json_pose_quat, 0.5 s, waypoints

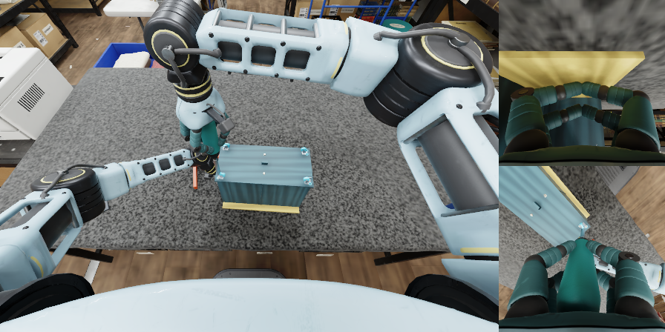R 404 89 1094, 2 -1 -100, -68 73 -2, 12, tips 18 -15 129, 19 13 129, -19 7 128, -19 -8 128. L 463 20 773, -4 -67 -75, 100 -7 1, 0, tips 19 5 106, 19 -6 106, -19 -6 108, -19 6 108. Base. Head 0 58. Camera 120 1 1443, 53 0 -85, 0 -100 0
{"right": {"position": [0.404, 0.089, 1.094], "rotation": [0.009, -0.368, 0.930, -0.010], "gripper": 0.012, "thumb": [0.018, -0.015, 0.129], "index": [0.019, 0.013, 0.129], "middle": [-0.019, 0.007, 0.128], "ring": [-0.019, -0.008, 0.128]}, "left": {"position": [0.463, 0.020, 0.773], "rotation": [0.246, 0.684, 0.637, -0.259], "gripper": 0.000, "thumb": [0.019, 0.005, 0.106], "index": [0.019, -0.006, 0.106], "middle": [-0.019, -0.006, 0.108], "ring": [-0.019, 0.006, 0.108]}, "base": [0.000, 0.000, 0.000], "head": [0.001, 1.013]}

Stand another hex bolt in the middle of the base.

{"right": {"position": [0.406, 0.085, 1.130], "rotation": [0.002, -0.376, 0.926, -0.012], "gripper": 0.000, "thumb": [0.016, 0.010, 0.116], "index": [0.026, -0.023, 0.102], "middle": [-0.011, -0.016, 0.113], "ring": [-0.011, 0.016, 0.112]}, "left": {"position": [0.463, 0.031, 0.777], "rotation": [0.246, 0.681, 0.636, -0.265], "thumb": [0.019, 0.004, 0.106], "index": [0.019, -0.002, 0.105], "middle": [-0.019, -0.002, 0.105], "ring": [-0.019, 0.001, 0.105]}}
